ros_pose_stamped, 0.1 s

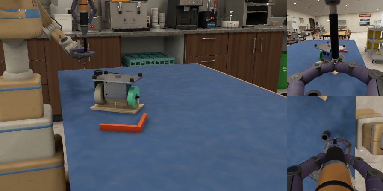R 301 -53 1085, 0 0 -100, -99 12 0, 30, tips 0 -24 146, 0 23 147. L 303 -59 930, 17 -98 0, -98 -17 0, 0, tips 0 7 129, 0 -7 130. Base. Camera 158 -1474 1139, 27 92 -27, 96 -28 0
right_pose: {position: {x: 0.3014, y: -0.0531, z: 1.0848}, orientation: {x: 0.663, y: -0.749, z: 0.001, w: 0.000}}
right_gripper: {position: 0.0300}
right_thumb: {thumb_x: 0.0000, thumb_y: -0.0237, thumb_z: 0.1462}
right_index: {index_x: 0.0000, index_y: 0.0228, index_z: 0.1465}
left_pose: {position: {x: 0.3035, y: -0.0589, z: 0.9300}, orientation: {x: 0.541, y: -0.455, z: 0.543, w: 0.454}}
left_gripper: {position: 0.0000}
left_thumb: {thumb_x: 0.0000, thumb_y: 0.0071, thumb_z: 0.1294}
left_index: {index_x: 0.0000, index_y: -0.0066, index_z: 0.1303}
base: {forward: 0.0000, left: 0.0000, turn_left: 0.000}

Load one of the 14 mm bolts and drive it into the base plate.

right_pose: {position: {x: 0.3024, y: -0.0532, z: 1.0837}, orientation: {x: 0.663, y: -0.749, z: 0.001, w: 0.001}}
right_gripper: {position: 0.0152}
right_thumb: {thumb_x: 0.0000, thumb_y: 0.0015, thumb_z: 0.1354}
right_index: {index_x: 0.0000, index_y: -0.0114, index_z: 0.1298}
left_pose: {position: {x: 0.3034, y: -0.0589, z: 0.9300}, orientation: {x: 0.541, y: -0.455, z: 0.543, w: 0.454}}
left_thumb: {thumb_x: 0.0000, thumb_y: 0.0030, thumb_z: 0.1274}
left_index: {index_x: 0.0000, index_y: 0.0029, index_z: 0.1242}
